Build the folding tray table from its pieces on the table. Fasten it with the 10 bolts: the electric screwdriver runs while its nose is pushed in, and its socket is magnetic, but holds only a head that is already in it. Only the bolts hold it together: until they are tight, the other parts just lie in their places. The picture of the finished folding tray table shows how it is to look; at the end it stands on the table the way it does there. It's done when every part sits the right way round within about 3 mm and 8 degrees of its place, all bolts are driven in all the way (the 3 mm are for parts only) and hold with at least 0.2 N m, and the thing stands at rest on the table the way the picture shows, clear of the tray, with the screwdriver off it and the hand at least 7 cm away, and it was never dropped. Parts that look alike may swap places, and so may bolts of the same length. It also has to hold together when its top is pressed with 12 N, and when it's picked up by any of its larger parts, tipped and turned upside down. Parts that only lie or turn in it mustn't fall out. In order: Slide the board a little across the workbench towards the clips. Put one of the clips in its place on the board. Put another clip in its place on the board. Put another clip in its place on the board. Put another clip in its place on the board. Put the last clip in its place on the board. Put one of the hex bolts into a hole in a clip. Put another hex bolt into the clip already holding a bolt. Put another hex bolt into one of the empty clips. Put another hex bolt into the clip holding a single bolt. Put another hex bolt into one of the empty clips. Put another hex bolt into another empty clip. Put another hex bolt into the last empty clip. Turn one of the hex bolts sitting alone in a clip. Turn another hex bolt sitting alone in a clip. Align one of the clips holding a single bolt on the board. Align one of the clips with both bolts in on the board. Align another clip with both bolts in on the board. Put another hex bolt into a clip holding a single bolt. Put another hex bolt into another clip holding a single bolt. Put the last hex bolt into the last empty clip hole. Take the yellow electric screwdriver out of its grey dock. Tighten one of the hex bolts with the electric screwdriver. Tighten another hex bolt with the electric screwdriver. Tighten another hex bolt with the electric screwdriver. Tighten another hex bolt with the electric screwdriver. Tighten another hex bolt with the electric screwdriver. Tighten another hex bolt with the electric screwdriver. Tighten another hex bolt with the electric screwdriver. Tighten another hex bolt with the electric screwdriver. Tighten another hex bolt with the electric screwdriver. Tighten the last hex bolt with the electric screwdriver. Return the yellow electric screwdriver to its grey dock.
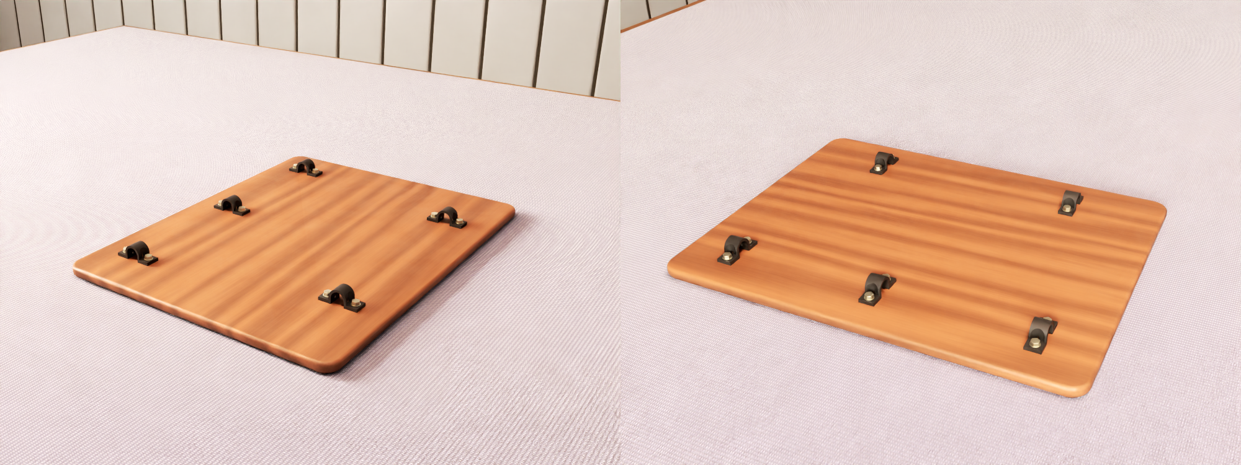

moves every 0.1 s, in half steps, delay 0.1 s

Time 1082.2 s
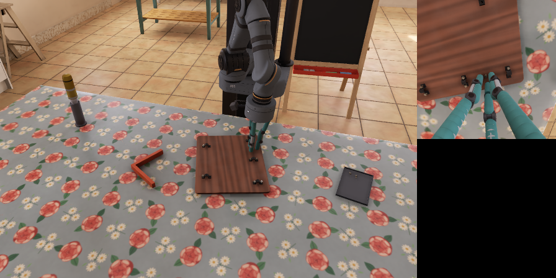C537 R540687483493600501449495586018e534569520

hold
hold
hold
hold
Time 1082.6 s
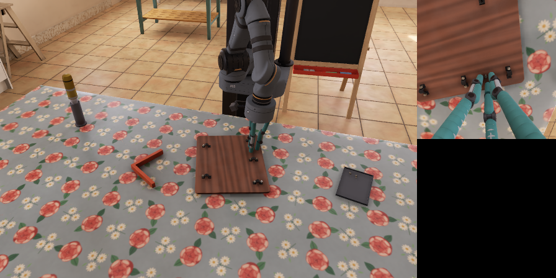C537 R540687483493600501449496586018e534569520

hold
hold
hold
R500500500500500500490
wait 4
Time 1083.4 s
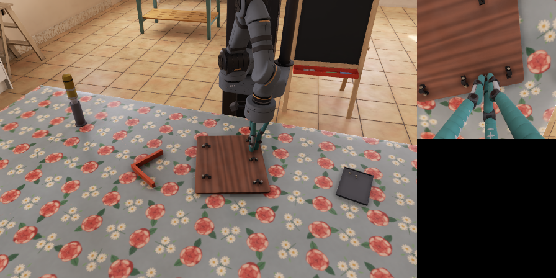C537 R540687483493600501449496586010e534569520

hold
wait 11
R500496500
R502488501
R504480508
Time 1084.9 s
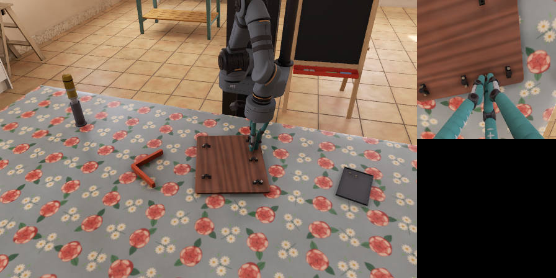C537 R540685483494600501449496586010e534569521

R508474528
R512476548499500502500
R516488555
R513500550
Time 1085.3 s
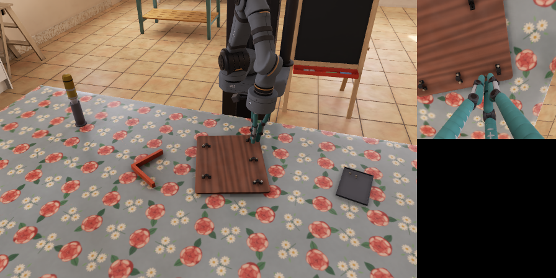C537 R543682493493600500449496586010e534565529

R509504537500500500500
R507504523
R505502512
hold
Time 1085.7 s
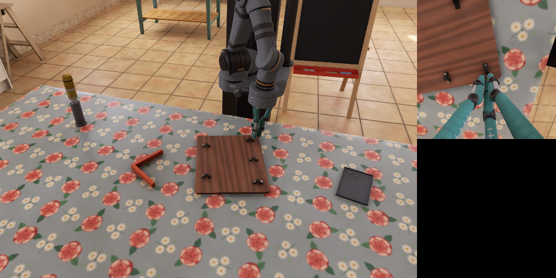C537 R544682497493600499449497586010e534564533

hold
hold
hold
hold
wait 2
